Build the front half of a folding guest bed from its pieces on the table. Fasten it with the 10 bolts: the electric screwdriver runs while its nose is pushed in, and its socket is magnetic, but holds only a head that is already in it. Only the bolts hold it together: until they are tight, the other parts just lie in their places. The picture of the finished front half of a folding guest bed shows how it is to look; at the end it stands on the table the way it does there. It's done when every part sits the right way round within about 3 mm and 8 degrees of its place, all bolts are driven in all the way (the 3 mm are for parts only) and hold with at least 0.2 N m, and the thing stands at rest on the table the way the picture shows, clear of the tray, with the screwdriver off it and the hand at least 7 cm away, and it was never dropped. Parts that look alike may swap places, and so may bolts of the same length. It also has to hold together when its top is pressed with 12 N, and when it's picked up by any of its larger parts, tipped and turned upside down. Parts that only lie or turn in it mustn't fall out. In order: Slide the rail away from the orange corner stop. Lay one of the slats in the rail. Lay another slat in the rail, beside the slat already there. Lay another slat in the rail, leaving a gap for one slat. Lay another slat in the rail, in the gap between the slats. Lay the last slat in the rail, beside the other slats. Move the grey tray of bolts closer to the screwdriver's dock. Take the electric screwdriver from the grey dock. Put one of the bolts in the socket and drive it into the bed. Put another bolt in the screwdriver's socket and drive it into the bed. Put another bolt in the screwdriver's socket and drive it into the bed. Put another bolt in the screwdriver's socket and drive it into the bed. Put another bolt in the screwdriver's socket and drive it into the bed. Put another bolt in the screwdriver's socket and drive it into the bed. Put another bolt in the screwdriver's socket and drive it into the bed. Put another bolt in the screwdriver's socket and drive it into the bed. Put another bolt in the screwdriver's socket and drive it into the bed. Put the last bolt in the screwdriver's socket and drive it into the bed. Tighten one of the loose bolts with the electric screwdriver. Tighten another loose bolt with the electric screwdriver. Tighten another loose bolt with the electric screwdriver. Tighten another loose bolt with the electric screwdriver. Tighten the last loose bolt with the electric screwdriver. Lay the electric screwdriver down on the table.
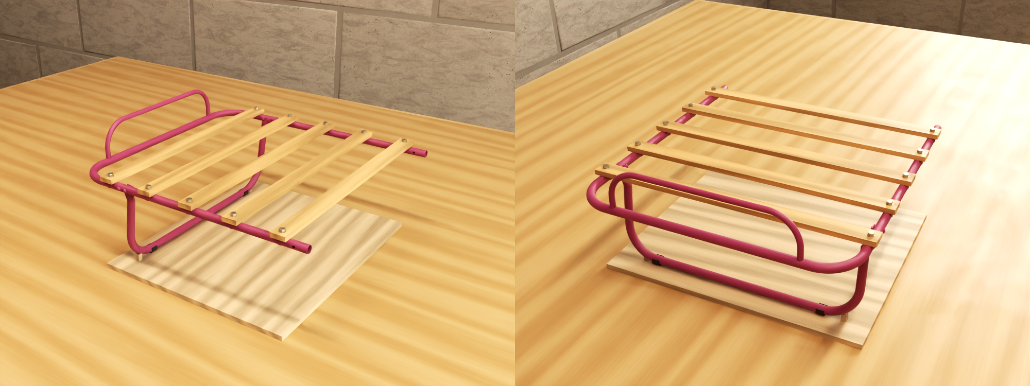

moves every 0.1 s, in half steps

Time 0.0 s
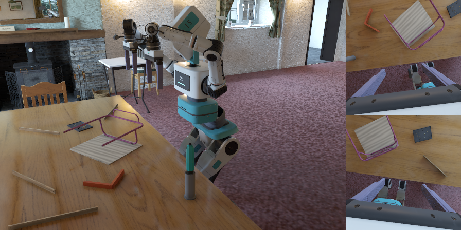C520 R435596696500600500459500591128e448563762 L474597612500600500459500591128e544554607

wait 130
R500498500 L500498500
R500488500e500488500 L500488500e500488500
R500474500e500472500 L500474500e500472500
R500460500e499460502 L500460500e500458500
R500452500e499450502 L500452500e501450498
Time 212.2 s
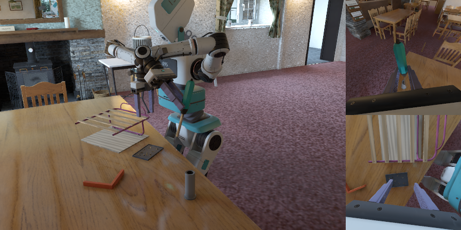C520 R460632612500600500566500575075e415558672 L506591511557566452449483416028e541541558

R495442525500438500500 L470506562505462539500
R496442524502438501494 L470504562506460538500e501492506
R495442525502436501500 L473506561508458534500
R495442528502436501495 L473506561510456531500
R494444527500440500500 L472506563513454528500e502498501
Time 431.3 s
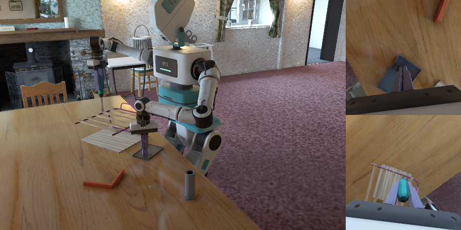C520 R391616673500600500540500591028e400564746 L459680587500600500403499477002e528617555

hold
hold
hold
hold
hold
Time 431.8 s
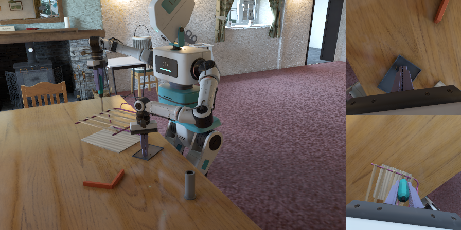C520 R391616673500600500540500591028e400564746 L459680587500600500403499477002e528617555

hold
hold
hold
hold
hold
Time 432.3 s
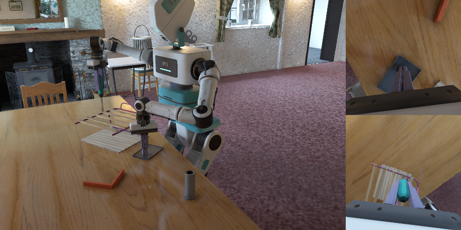C520 R391616673500600500540500591028e400564746 L459680587500600500403499477002e528617555

hold
hold
hold
hold
hold
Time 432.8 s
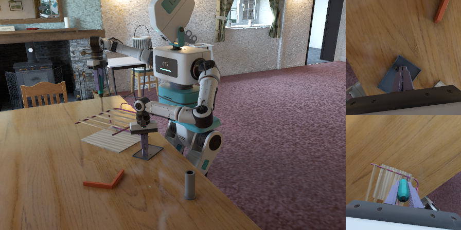C520 R391616673500600500540500591028e400564746 L459680587500600500403499477002e528617555

hold
L500500500
R500502500 L498488499
R500494500 L498470499
R498492499500496500500 L497456508508496506500
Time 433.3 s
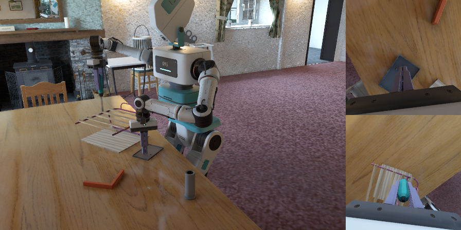C520 R391615673500600500540500592028e400563746 L459675588499600500403499477002e527615555

R498494499500492500500 L494452520521492512500
R500488500500492500500 L491460528531490519500
R500480500 L490470532538488523500
R500462500 L491474535541488525500
R501444498e506472492 L489474534543488526500
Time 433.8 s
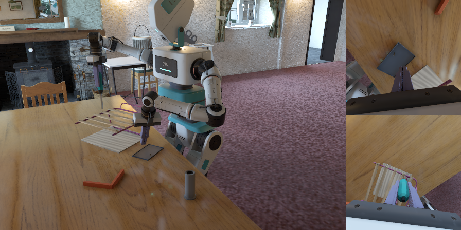C520 R391609672500600500536500593028e400562745 L456665596478593531407489465002e541614552

R521452480 L489474534544488525500
R548476455500502500500 L490474532542488524500
R563490439 L490474532543488522500
R570490432500502500500 L490472532544490520500
R573488431e500468432 L491470530544492520500
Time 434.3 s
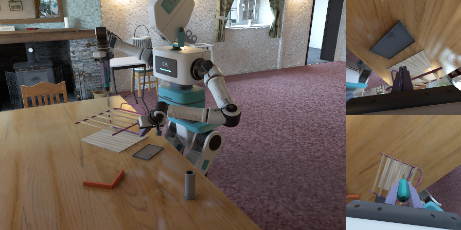C520 R406603658500600500537500593028e399555733 L454658605456566561414488450002e557616555

R572490433 L494468530544492520500
R572492433500502500500 L493468529545492519500
R572492430 L493470529545494519500
R573490428498502499500e520472424 L493472524544494518500
R573492428 L495472521538496516500
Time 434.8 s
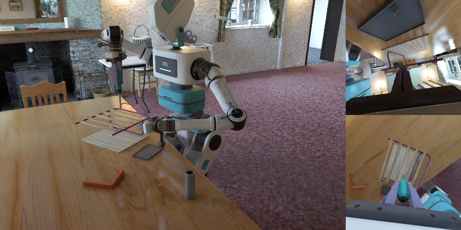C520 R426601639500600501539499592028e402546711 L452649612443528577419497441002e565622561

R572492433 L497478515528498512500
R570492432 L498488511519498508500
R572492430497502501500e542478424 L500494507509500504500
R573492431
R563494439500502500500
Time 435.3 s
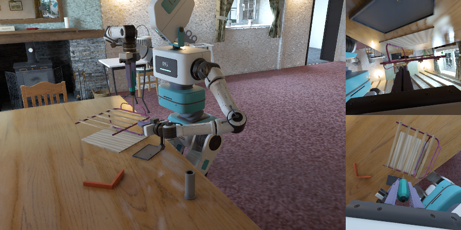C520 R446599620499600500540500592028e413541689 L452646614441515579420500441002e566628565

R548502450
R527512470
R508520488
R499516497
hold
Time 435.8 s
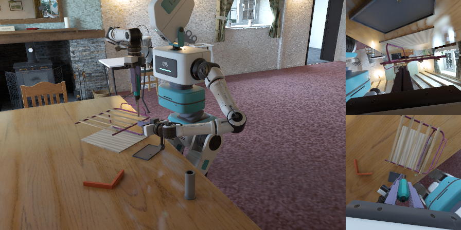C520 R451603614500600500540500591028e417542681 L451646614441516579420500441002e566628565

hold
hold
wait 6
R501502498
R505510496
R506516495
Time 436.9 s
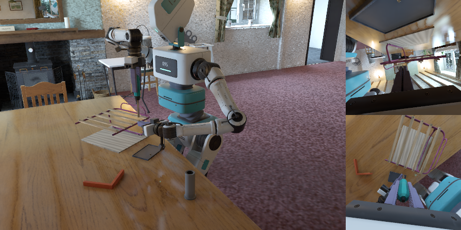C520 R451604614500600501540500591028e417543680 L451646614441516579420500441002e566628565

R505514496
R501510498 L500498500
R501506498
R500502500
R500500500
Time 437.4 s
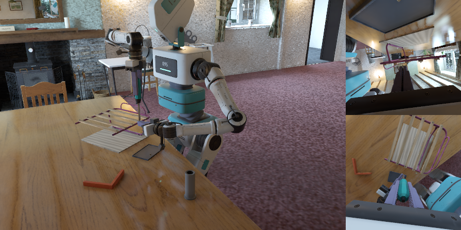C520 R452607613500600501540500591028e417544679 L451646614441516579420500441002e566627565

R500500500
R500502500
R499504502
R499506502
R500506500
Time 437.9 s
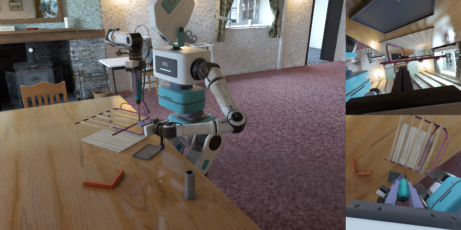C520 R452608613500600500540500591028e416544680 L452646614441516579420500441002e566627565

R500510500
R500512500
R500512500 L500496500502500501500
R500512500
hold
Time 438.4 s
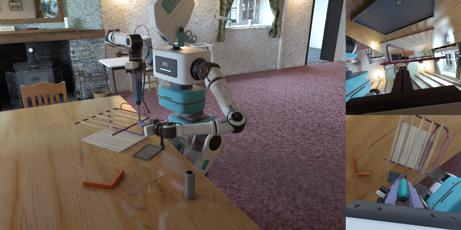C520 R452610613500600500540500591028e416545679 L452647614441517579420500441002e566627565

R501504503
R499498502
R500494500
hold
L500498500
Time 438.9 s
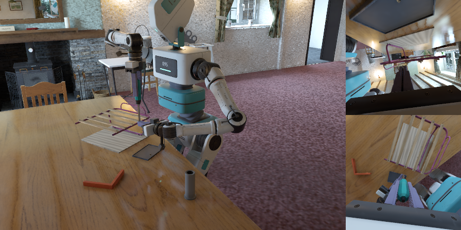C520 R452608613500600501540499591028e417545679 L452646614441516579420500441002e566627565

hold
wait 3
L500498500500500500514
L500498500500500500510
hold
hold
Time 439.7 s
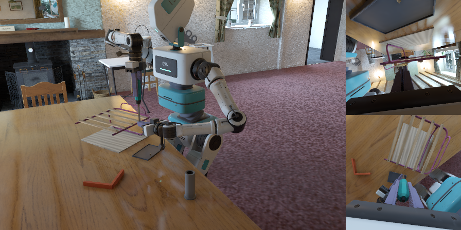C520 R452609613500600501540499591028e417545679 L451646614441516579420500441014e566627565

hold
hold
R499490502 L505502496
R499474504 L515500481
R504466519 L524500468497500493500
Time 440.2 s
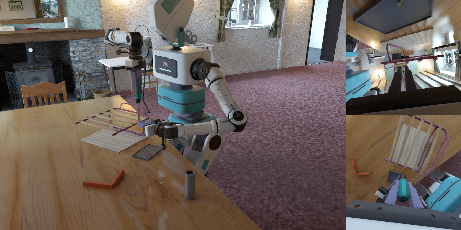C520 R452606614500600501540500591028e417544680 L454646611441516579420501440012e567626565

R510476550e486476541 L525510466489498478500
R513490581 L519518472480496465505
R515498599 L516526477473494458500
R515504599 L513528477471492457503
R513506584 L512528475471490457500
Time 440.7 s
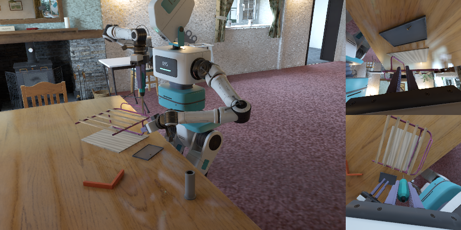C520 R456605637499600500540501591028e410540695 L458652604449552569426515435017e568612557

R509512562 L512528475471488457500
R506520533 L512528472471486457500
R502522511 L512526472470484458503
R499512502500500500500 L514524473469482460500
L514524473466482460500
